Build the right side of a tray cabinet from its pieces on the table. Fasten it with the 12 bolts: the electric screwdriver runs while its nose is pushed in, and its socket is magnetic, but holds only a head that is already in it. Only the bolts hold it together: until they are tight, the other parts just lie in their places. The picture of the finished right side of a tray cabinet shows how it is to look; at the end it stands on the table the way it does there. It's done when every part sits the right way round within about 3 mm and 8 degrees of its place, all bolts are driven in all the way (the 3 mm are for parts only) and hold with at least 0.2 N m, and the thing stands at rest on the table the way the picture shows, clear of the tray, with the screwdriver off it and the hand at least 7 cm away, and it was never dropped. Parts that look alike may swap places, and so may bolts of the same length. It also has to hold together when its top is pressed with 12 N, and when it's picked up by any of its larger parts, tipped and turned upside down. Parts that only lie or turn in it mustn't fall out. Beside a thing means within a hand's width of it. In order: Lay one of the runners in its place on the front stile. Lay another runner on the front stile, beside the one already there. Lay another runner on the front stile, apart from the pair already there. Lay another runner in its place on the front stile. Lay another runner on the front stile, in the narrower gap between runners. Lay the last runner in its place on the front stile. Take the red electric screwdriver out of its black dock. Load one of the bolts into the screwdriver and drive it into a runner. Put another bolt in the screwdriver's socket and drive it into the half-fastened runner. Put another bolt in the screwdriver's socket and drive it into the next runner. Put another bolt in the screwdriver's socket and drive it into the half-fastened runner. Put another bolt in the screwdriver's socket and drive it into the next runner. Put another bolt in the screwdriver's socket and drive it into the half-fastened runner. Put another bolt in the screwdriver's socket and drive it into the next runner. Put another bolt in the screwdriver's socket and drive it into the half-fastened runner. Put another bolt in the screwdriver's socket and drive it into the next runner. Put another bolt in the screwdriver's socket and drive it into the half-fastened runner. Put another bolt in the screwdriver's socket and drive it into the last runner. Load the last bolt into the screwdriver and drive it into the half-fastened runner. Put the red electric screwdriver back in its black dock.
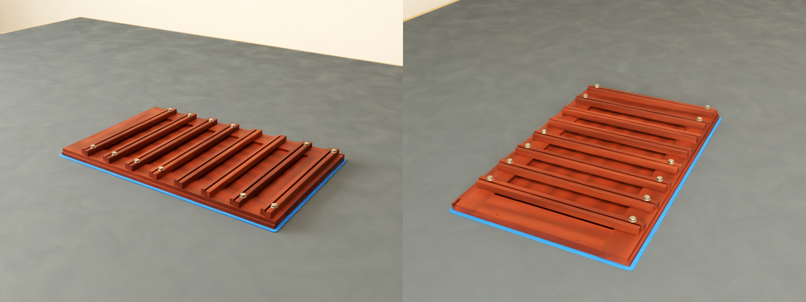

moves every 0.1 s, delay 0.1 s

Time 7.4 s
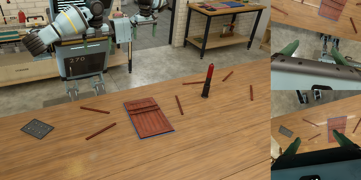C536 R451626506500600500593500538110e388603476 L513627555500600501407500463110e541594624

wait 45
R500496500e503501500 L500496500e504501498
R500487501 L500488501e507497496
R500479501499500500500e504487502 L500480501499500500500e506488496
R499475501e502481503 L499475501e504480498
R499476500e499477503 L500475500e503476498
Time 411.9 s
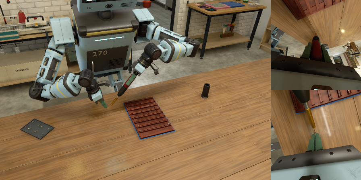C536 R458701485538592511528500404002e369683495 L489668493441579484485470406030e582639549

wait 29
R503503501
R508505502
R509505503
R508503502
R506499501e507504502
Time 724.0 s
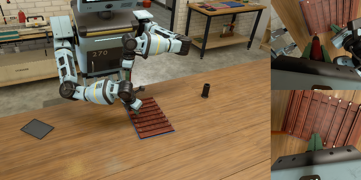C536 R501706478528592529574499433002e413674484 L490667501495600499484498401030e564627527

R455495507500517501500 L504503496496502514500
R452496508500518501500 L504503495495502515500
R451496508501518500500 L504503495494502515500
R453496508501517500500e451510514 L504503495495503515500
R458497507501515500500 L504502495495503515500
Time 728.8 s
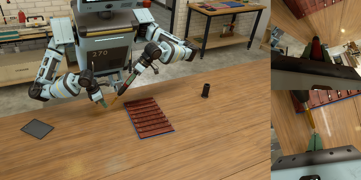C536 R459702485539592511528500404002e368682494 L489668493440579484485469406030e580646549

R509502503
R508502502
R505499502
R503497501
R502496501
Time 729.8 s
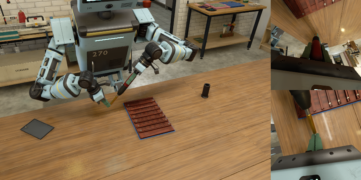C536 R462701486549586514528500404002e368684496 L489667493439578484485469406030e580646549

R503499501505500483500
R503501501505500484500 L500502500500501498500
R503501500503500489500 L499502500492510496500
L499502501483522494500
L500501501479529493500e500498499
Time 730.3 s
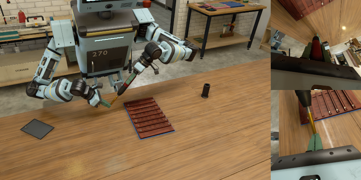C536 R464702486568570520528500404002e359687506 L489667493440578484474461411030e580646549

R501499501 L499501501479529493500
L499501500495507498500
L499501500516479505500
L499501500528464508500
L499501500531459509500
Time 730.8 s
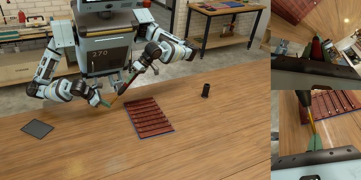C536 R464702487568570519528500404001e359687506 L489667494440578484468458415030e580646549

L499501500532458510500e501497500
L499501500530460509500
L499501501513483504500
L499501501491512497500
L499501500480527494500
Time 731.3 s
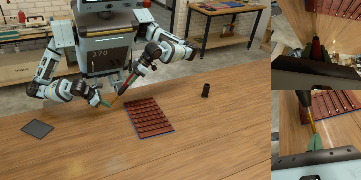C536 R464702487568570519528500404001e359687506 L489668494440578483520495402030e580645549

L499501500479530493500
L499501500485520495500
L499501500494508498500
hold
hold
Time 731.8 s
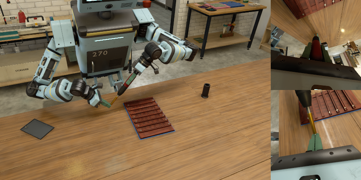C536 R464702487568570519528499404001e359687506 L489668493440578484485469406030e580646549

hold
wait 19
R500499500 L500500500503496501500
L500500500507491502500
L500500500510487503500
L499500500511486503500
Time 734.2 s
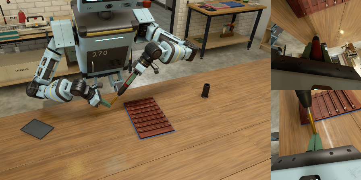C536 R464701487568570520528499404001e359687506 L489668493440578484492474404030e580646549

L499500501511486503500
L500500501512485503500
L500500500513484504500
L500500500512484504500
L500500500499502499500e500496499
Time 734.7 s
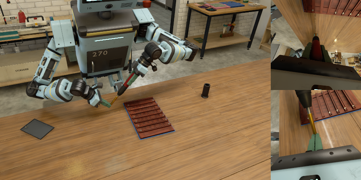C536 R464701487568570520528500404001e359687506 L489668493440578484522496402030e580646549

L500500501481526494500
L500500501472538491500
L500500501470540491500
L500500500470541491500
L499499500471540491500
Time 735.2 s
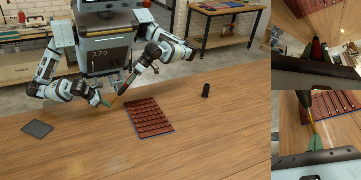C536 R464701487568570519528499404001e359687506 L489668494440578484479465409030e580646549

L499499500488517496500
L499499499509487503500e501497500
L500500500520473507500
L500499500492510498500
L500499500
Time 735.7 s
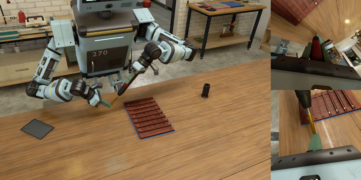C536 R464701487568570519528499404000e359687506 L489668494441579485467459415030e580646548

hold
hold
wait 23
R500500500500500500514
hold
hold
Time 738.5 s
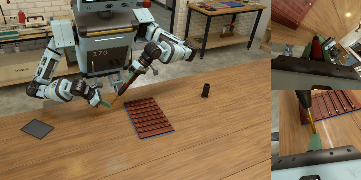C536 R464701487568570520528499404000e359687506 L489668494441579485449449431030e580646548

hold
hold
R499498499 L502499501
R497497499 L504498501
R494495499 L506498502
R490494498501501501495 L507499503501499500500
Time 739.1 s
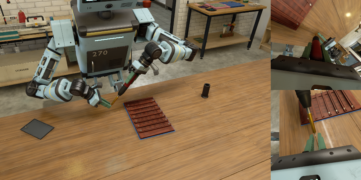C536 R463701486569570519528499404014e359686506 L490668494441579485449449431030e580646549

R483494496504505503500 L507498505503498498500
R476495493506509506500 L506497506504496496500
R467498491509514510500 L502497507505494494500
R460501489513518512500 L499497509507493492500
R455503487515522514500 L496496510508491491500
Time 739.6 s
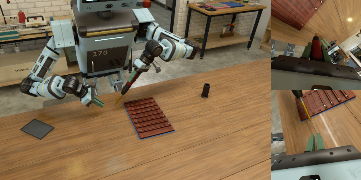C536 R452698483564575517514510402008e350681506 L493667497447584486451456425030e581643549

R452505487515525515500 L494496510508490490500
R451505487514526515500 L494495509508490490500
R451505487514527515500 L494495509508489490500
R450506487513528515500e475475510 L494495510508489489500
R450506488511528515500 L494495510507489489500
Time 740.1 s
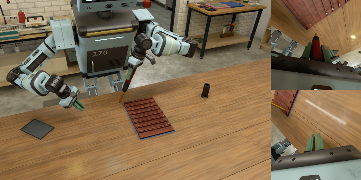C536 R425700477550586513462535414008e334668511 L490665502467594491460478411030e575635539

R450505488510529515500 L494494510506489489500
R451505487509529514500 L494495510505489489500
R451505487508530513500 L494497509505489490500
R450504488506530513500e484469511 L495500508504491491500
R450504488505531513500 L497504506503493493500
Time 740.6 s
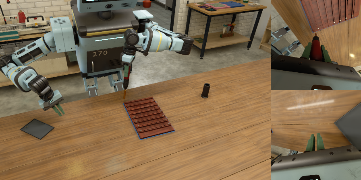C536 R398703470531595508415532457008e322651517 L487663507490599498477496403030e565626528

R451505487504531513500e492493513 L498507505502495495500
R451505487503531512500 L499508503501498497500
R451504487502531512500 L500506501
R455506488501529511500 L500503500500500500500
R461509490500525509500
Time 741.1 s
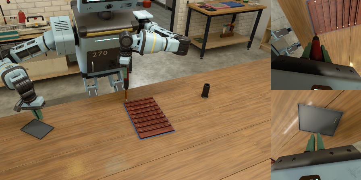C536 R370706464512599502402511516008e318648525 L486667510499600500484500401030e561626525

R470511493499519507500
R480511495499513505500
R489510497500507503500
R496508499
R499505499
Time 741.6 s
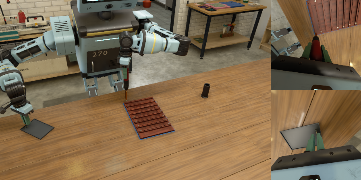C536 R355711460501600500412501547008e318650527 L486667510499600501484500401030e561626525

hold
hold
R501500501
hold
hold
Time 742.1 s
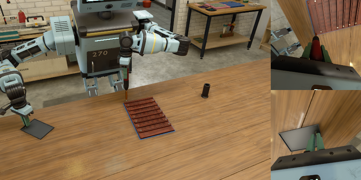C536 R355712460501600500412500547008e318650527 L486667510499600501484500401030e561626525

hold
hold
hold
hold
hold
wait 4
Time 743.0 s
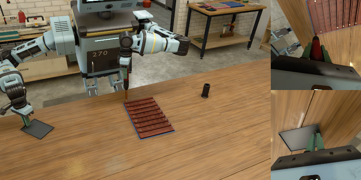C536 R355713460501600500412500547008e318650527 L486667510499600501484500401030e561626525

hold
hold
hold
hold
hold
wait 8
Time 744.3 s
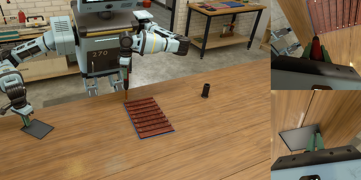C536 R355712460501600500412500547008e318650527 L486667510499600501484500401030e561626525

hold
hold
hold
hold
hold
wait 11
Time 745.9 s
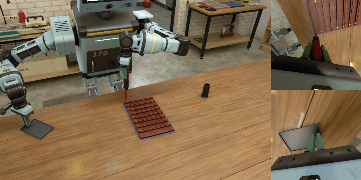C536 R355713460501600500412500547008e318650527 L486667510499600501484500401030e561626525

hold
hold
hold
hold
hold
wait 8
